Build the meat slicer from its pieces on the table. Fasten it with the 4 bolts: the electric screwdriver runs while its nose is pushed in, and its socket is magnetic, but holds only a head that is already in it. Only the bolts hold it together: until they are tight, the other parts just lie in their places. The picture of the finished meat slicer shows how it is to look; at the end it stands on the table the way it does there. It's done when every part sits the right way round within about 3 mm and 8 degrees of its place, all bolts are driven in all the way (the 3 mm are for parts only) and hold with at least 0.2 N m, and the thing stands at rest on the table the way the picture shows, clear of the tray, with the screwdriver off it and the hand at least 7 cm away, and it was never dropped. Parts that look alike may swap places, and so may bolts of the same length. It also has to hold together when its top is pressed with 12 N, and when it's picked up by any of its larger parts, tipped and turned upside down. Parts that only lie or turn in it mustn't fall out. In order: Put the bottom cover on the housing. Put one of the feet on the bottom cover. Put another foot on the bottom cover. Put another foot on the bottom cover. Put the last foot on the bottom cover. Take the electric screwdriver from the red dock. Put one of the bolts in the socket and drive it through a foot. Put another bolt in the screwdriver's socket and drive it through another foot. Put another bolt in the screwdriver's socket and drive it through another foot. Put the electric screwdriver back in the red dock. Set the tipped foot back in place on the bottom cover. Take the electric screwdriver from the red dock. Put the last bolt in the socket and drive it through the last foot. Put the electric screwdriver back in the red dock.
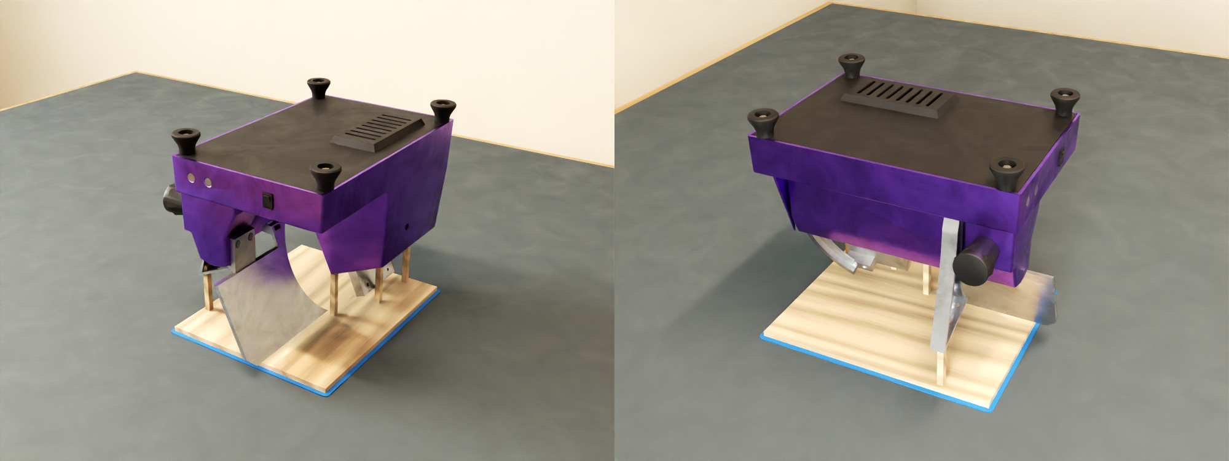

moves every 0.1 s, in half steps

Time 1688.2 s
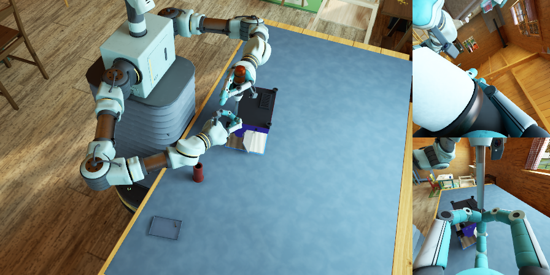C552 R527732452569512571558550435000t500493633i506504633m493504632e418727394 L517689435455504411589499455020t500480640i511488655m484491656e547711554

R491494507m505497497 Lt509486488i501507499m503509498
R492496501 Lt509486488
R496496496 Lt509486489
R500496498 Lt509488490i501508499
R502496500 Lt509487489i500508499
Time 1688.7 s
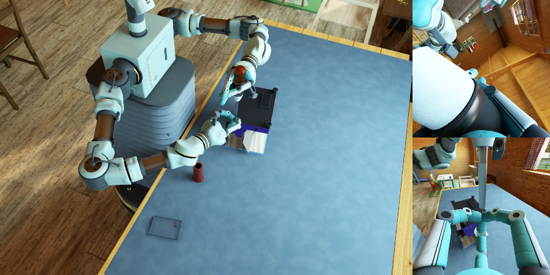C552 R527732451569512571558550435000t500493633i506504633m493504633e417727394 L517689434455503411589499455019t500478638i510489654m486493655e547711554

R502494504 Lt509486489m500508499
Lt509488490
R500494504 Lt509487489i501507500
Lt509486489m500508499
Lt509487490i502506500
Rm505498498 Lt509487490i504505501
Lt509486489
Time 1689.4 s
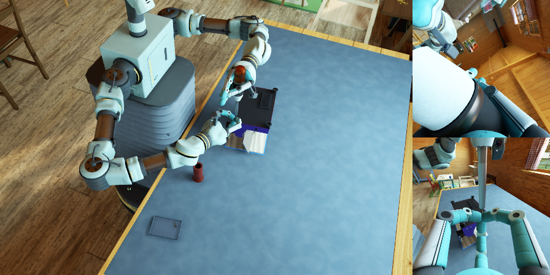C552 R527731451569512571558550435000t500493633i506504633m493504633e417727394 L517689434455504411589498455020t500480640i512489655m484492656e547711554

Rm504498498 Lt509486488
Lt509485488i502507500m501509498
Lt509486489
Ri494495494 Lt509486489i499508499
Lt509486489
Lt509486488i498509499m500508499
Lt509485488i496509498
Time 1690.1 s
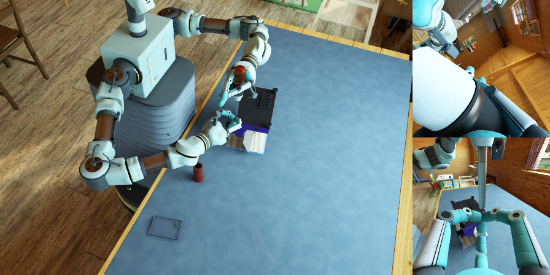C552 R527731451569512571558550435000t500493633i506504633m493504633e417727394 L517689434455503411589498455024t500479639i517485657m486493655e547711554

Lt509486489i496510498m499507499
Lt509487490i496510498m499507499
Lt509486489i497510498
Rm505497497 Lt509486488i498509498
Lt509485488i497510497
Lt509486489i499509497
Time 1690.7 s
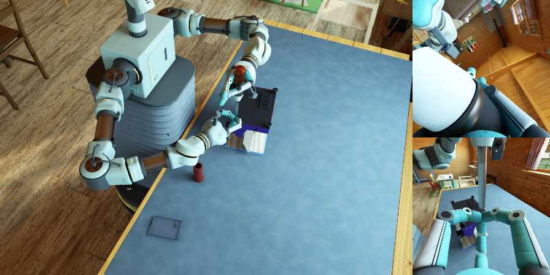C552 R527731451569512571558550435000t500493633i506504633m493504633e417727394 L517689434455503411589499455022t500479639i514486656m486493655e547711554

Lt509487490i497510497
Lt509486489i500509497
Lt509486488i500508497
R498498502 Lt509486489i500507497
R498500502 Lt509487489i502505499m498507500
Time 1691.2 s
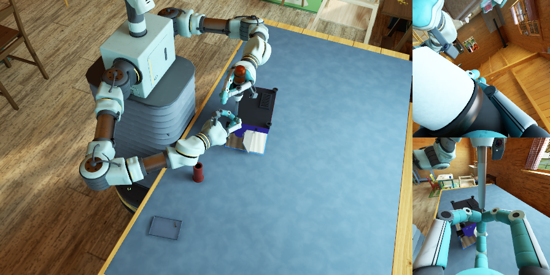C552 R527732451569512571558550435000t500493633i506504633m493504633e417727394 L517689434455504411589498455016t500479639i507492651m486493655e547711554

R498502502 Lt509487490i505504501
R496504502 Lt509486489i506503502
L502496502500490500500t509486489m499507499
L510496497500478500500t509486489i504504501m498507499
L514494495500468500500t509486489m499508499
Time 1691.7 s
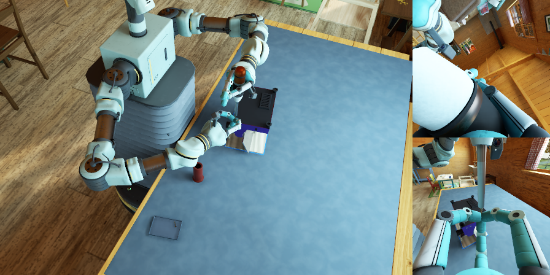C552 R527732451570512571558550435000t500493633i506504633m493504633e417728394 L518690433461503408592499461020t500480640i511490653m483491656e547709555

L514494497500462500500t509486488i503504501m502509498
L514494499500460500500t509486488
Ri494496494 L516494501502460500500t509486489i502505501m502509498
L520492502500468500500t509488490i502505501
L516492505500478498500t510487489i500505500
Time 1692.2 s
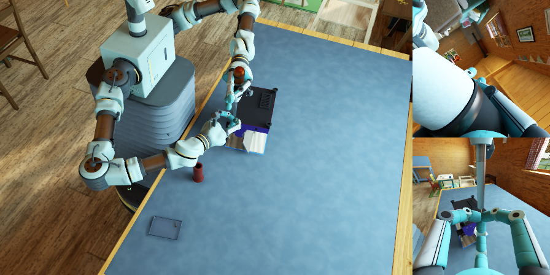C552 R526732451569512571558550435000t500493633i506504633m493504633e417728394 L522690432485503401599499485021t500478638i514488655m486493655e537678560

Lt509486489i500505500
Lt510487490
L500496504502498500500t509488490i500506500
Lt509486489
Lt509486489i499507499
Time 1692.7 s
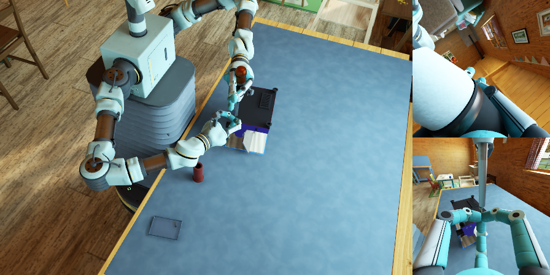C552 R527733451569512571558550435000t500493633i506504633m493504633e417728394 L524689432489503401599499489023t500479639i516485656m486493655e534673560

Lt509487490i497509499
Lt509486489m499507500
Lt509486488i499508499
Lt509486488i499508499m499507499
Lt509486489i499508499m499507499
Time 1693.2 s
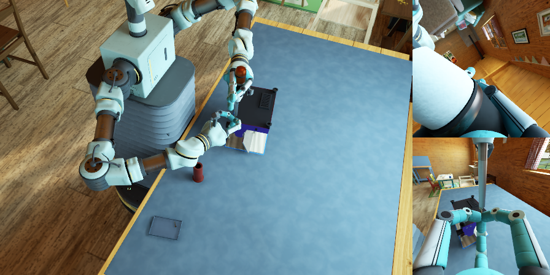C552 R527733451569512571558550435000t500493633i506504633m493504633e417728394 L524689432489503401599499489027t500478638i515486656m481490657e533672560

Lt509487490i498509499m503509498
Lt510486489i497509498m503509498
Lt509486488i496510498
Lt509486489m501509498
Lt509486489i498509498m503510498
Lt510486489m501509498
Lt509486489m503510497
Lt509486489i499508499m501509498
Lt509486488i499508499m503510497
Lt509486489m501509497
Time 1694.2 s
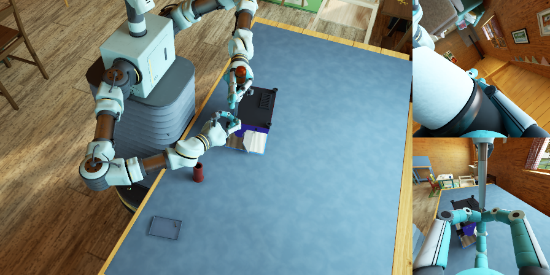C552 R527733451569512571558550435000t500493633i506504633m493504633e417728394 L524689432489503401599499489020t500480639i510489654m483491656e533672560

Lt509486489i501508499m503510496
Lt509487490i501507500m500508497
Lt509486489m499508497
R500496504 Lt509486489i502507500m499507497
R502494504 Lt509486489i502507500m497506498
R503492506 Lt509486489m495504500
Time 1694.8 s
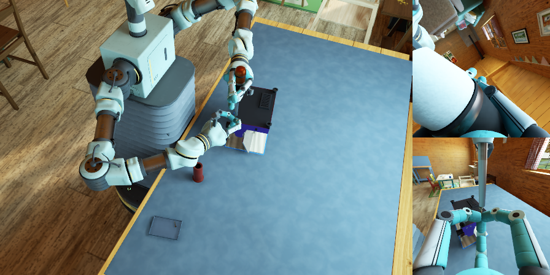C552 R527732451569512571558550435000t500493633i506504633m493504633e417728394 L524689432489503401599499489016t500480640i513488655m490496651e533672560

R501492508 Lt509486488m493503502
R497492506 Lt509486488i500508499m496504502
R494494505 Lt509487489i499509499m494503502
R496494500 Lt509488491i500508499m498505500
R498496498 Lt509488491i499508499m499505500
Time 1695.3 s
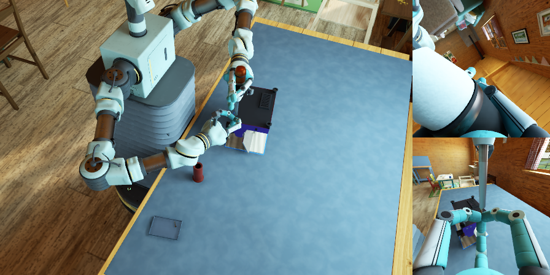C552 R527732451569512571558550435000t500493633i506504633m493504633e417727394 L524689432489503401599499489023t500477637i514487656m486493654e533672560

R504496498 Lt510487489
R508496499 Lt509486489i499509498m498505500
R508494503 Lt509487489m499505500
R505494508 Lt510486489i499508499
R499496510 Lt509487489i498508499m500506500
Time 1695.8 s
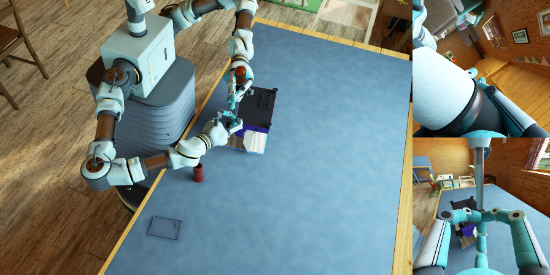C552 R528732451569512571558550435000t500493633i506504633m494504633e418727394 L524689432488503401599498488020t500479638i512489655m485492655e533672560

R495496512 Lt510487489m500507500
R491496509 Lt509487489i500507499m499506500
R490496505 Lt509488490i501506500
R492496501 Lt510487490m501508499
R494496499 Lt510487490i501506500m501509498
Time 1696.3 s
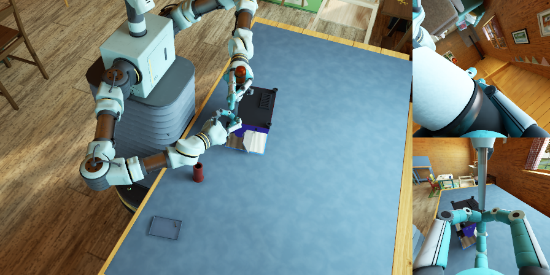C552 R527731452570512571558550435000t500493633i506504633m494504633e417727394 L524689432489503401599499489025t500478638i514488656m482489657e533672560

R498496498t500504498i494496495 L498496504t510487489i499507499m502509498
R502496502 Lt509486489i499507499m503510498
Rt500503498i494496494 Lt509487489
Lt510486489i498508499
Lt509487489
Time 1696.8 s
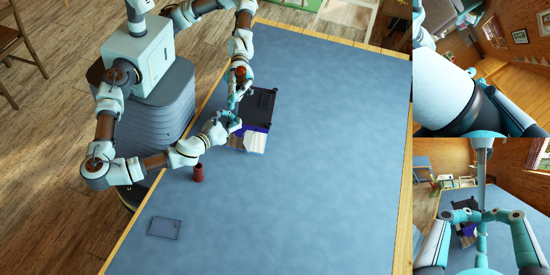C552 R527731451569512571558550435000t500493633i506504633m494504633e418727394 L524689432489503401599499489023t500479638i514487656m484491656e533672560

Lt509487490
Lt510486489i499508499m502509498
Lt509487490i498508498
Lt509486489i499507499
Lt509486488i498508498
Lt509486488
Lt509487489
Lt509488490i499507499
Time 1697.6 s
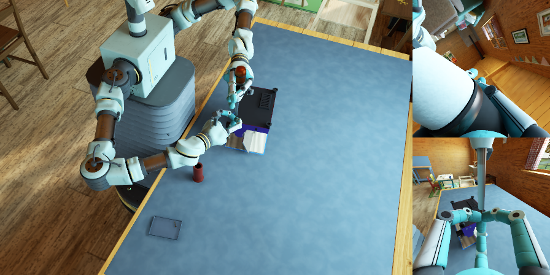C552 R527731451569512571558550435000t500493633i506504633m494504633e418727394 L524689432489503401599499488018t500479639i510489654m486493655e533672560

Rt500502499 Lt509488491i499507499
Lt509488491
Lt510487490m499507499
Lt509487489i500507499
Lt509486489i500506500
Lt509487489i501506500
Lt510486489i501506500
Lt509487489i503506500m500508499
Lt509487490
Lt510486489i502506500
Lt509487490m499507500
Lt509486489
R498498502 Lt509486488
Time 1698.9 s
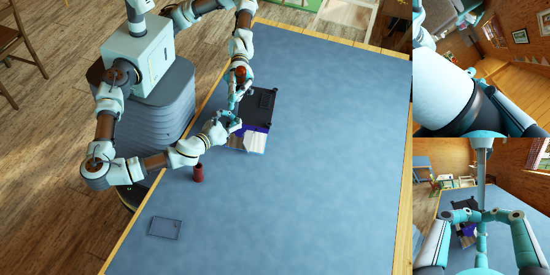C552 R527731451569512571558550435000t500493633i506504633m494504633e418727394 L524689432489503401599499488023t500480640i514487656m482491656e533672560

R498502502 Lt509486488
R498506502 Lt509487489i499508499m505510498
R498512502 Lt509488490m505511497
R498518502 Lt510488491m506511497
R500522502i493496494 Lt510488491i499508499m504510498
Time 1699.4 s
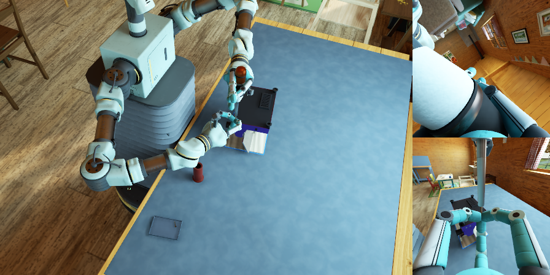C552 R527734451569512571558550435000t500493633i506504633m494504632e418728394 L524690432489502401599499489022t500479639i514487656m485492655e534673560

R500524502 Lt510487489
R500520502t500504498i495497496m505497497 Lt510486489i498508499m501508498
R498514504 Lt509487489m501508498
R498490504 L498498504500500500500t509487490
Lt510486489m501508498
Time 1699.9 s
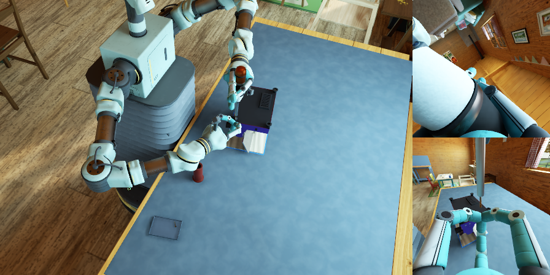C552 R528737451569512571558550435000t500493633i506503633m494504632e418730394 L524689432489502401599499489021t500479639i513487656m485492655e533672560

Lt510486489m502508498
L496496504t509486489m502509498
Lt509486489m502508498
Lt509486489
Lt509486489m501508499
Lt509486488
R498502504t500503498 Lt509486488i498509498m500507499
